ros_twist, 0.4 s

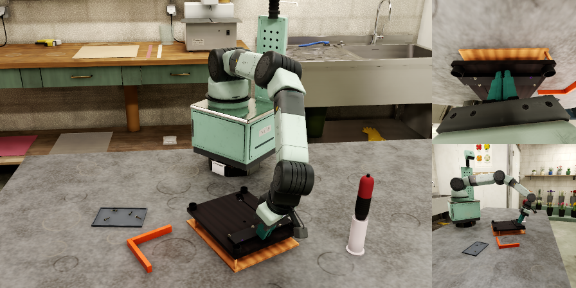R 372 374 73, -16 -40 -90, 98 -19 -9, 6. Camera 1141 840 712, -71 -58 -40, -63 78 0

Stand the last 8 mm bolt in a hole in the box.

twist: {linear: {x: 0.002, y: 0.002, z: 0.006}, angular: {x: 0.00, y: 0.00, z: 0.04}}
gripper: {position: 0.000}
